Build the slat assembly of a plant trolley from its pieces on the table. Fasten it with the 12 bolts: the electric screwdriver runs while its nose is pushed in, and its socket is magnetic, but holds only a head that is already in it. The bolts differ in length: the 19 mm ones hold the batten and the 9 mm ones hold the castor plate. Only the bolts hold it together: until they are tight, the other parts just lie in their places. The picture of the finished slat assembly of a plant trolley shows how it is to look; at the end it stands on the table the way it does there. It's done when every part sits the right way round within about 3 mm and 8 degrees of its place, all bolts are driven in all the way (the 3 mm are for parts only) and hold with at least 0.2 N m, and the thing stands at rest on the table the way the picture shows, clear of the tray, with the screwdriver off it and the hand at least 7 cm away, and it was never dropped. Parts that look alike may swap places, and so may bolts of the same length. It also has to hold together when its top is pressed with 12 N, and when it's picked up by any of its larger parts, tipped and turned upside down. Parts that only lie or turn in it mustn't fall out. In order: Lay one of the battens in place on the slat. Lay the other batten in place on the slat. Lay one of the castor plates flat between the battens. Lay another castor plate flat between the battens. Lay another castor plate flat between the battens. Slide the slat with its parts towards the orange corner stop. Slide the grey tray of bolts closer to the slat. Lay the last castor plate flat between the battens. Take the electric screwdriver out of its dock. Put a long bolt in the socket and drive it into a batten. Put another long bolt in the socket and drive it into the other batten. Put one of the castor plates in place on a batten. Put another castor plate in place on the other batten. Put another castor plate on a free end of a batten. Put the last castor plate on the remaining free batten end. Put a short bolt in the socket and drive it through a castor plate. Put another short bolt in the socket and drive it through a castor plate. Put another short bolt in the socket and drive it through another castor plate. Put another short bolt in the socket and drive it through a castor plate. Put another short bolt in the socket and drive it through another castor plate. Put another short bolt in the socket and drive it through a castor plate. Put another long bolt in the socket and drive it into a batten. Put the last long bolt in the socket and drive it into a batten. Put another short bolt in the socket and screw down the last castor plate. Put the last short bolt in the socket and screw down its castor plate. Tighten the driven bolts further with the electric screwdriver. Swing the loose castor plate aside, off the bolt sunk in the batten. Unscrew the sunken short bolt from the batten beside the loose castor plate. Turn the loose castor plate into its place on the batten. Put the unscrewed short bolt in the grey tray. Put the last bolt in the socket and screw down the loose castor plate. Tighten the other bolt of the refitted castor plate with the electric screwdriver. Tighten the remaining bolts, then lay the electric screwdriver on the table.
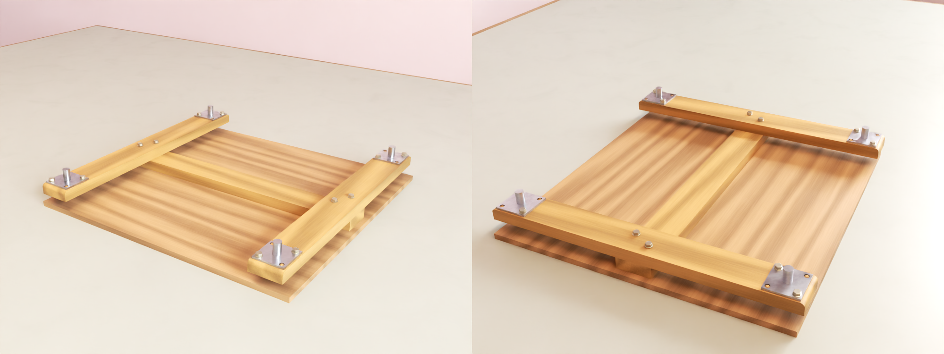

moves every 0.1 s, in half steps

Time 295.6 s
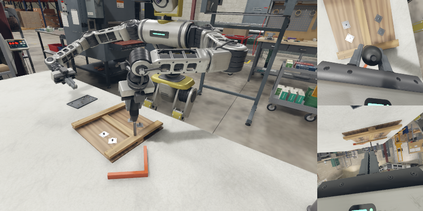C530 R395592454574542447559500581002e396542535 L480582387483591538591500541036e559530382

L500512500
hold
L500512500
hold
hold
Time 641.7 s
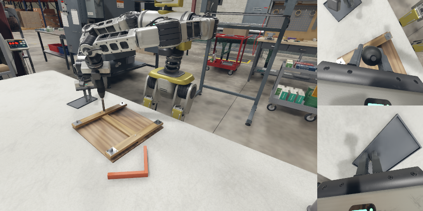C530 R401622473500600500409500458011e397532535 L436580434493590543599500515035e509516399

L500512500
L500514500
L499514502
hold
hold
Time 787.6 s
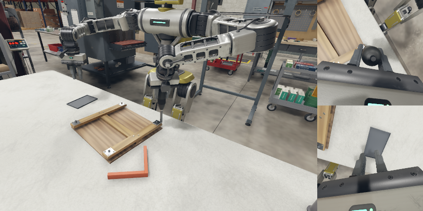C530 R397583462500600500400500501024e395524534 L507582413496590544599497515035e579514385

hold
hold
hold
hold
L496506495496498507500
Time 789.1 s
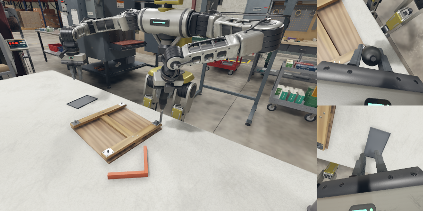C530 R396583462500600500400500501024e395524534 L510581411488587548599505516035e586515388

L532502471519498533500
L533504469519498533500
L526504474514498527500
L516500482507498519500
L506494490503498511500
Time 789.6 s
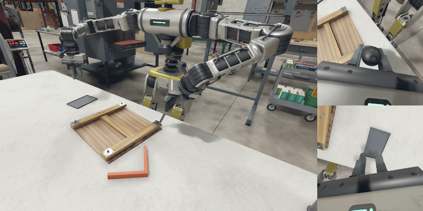C530 R397582462500600500400500501024e395524534 L518582405469572562595525519035e598517394

L501488494
L498478496
L498468499
L496464502499502497500
L492464505497502493500
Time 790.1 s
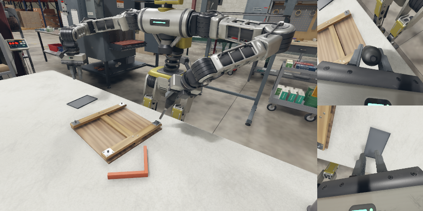C530 R396583462500600500400500501024e395524534 L517576405467572561594527519035e600516395

L485474509491500488500e487484490
L479488515487500483500
L474500519483500478500
L472508523482500475500
L473510521482500475500
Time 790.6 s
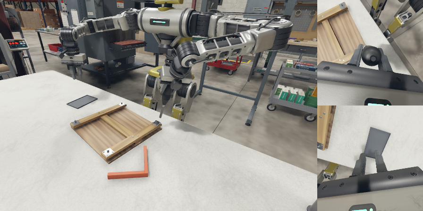C530 R396583462500600500400500501024e395524534 L512574409481584551598512516035e592513390

L472508518483500478500
L479506515487500483500
L486504510493500489500
L494500506497500493500
hold
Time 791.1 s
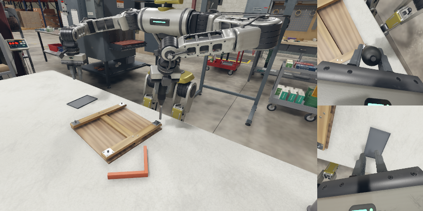C530 R396583462500600500400500501024e395524534 L507576412493590543599500516035e581512386

hold
hold
hold
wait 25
L499502497e498494499
L496512495
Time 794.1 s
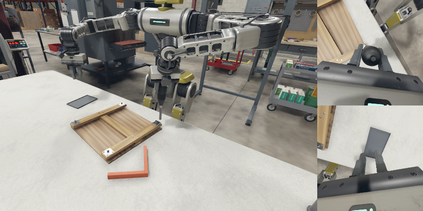C530 R396583462500600500400500501024e395524534 L507576412494590542599500516035e581512386

L494520494
L498520496498500499500
L499514497
L498510499
L498510499
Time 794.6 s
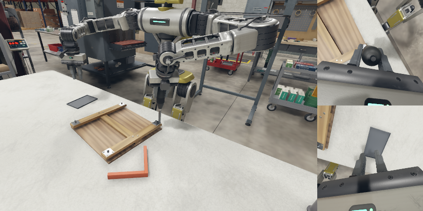C530 R396583462500600500400500501024e395523534 L506580411494591542599500516035e579513385

L498510499
hold
L506508499
L509508496
L507508500
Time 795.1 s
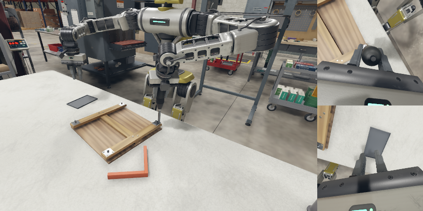C530 R396583462500600500400500501024e395524534 L506581411493590542599501516035e580513385

L503508502
L501508498
hold
L505508496
L506508501
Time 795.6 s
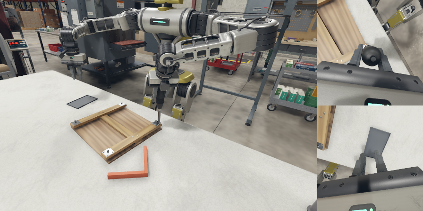C530 R396583462500600500400500501024e395524534 L506581411493590543599500516035e579513385

L504508500
L501510498
L499514497
L500520496
L504522498
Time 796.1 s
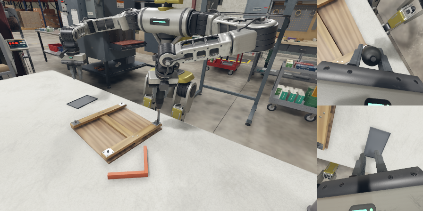C530 R396583462500600500400500501024e395523534 L505581412492590543599501516035e579514385

L507526497
hold
hold
hold
hold
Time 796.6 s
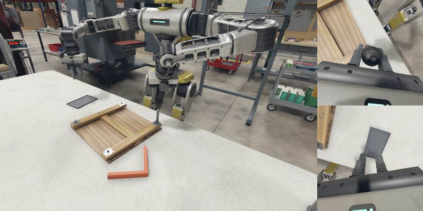C530 R396583462500600500400500501024e395523534 L505581412491589544599502516035e580514385

hold
hold
hold
hold
hold
